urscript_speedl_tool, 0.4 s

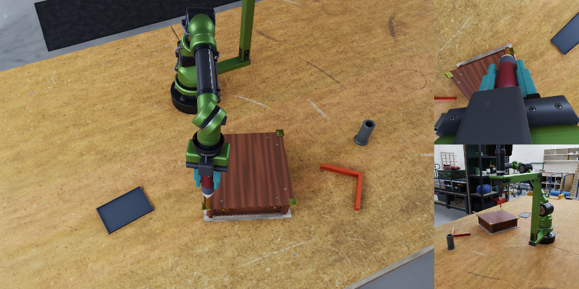R -16 838 489, -2 99 -11, -99 -1 13, 33. Camera 1097, 1 81 58, 100 -1 0

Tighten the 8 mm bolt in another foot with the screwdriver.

speedl(in_tool([-0.007, 0.000, 0.004, 0.00, 0.00, 0.00]), a=5)
rq_move(193)
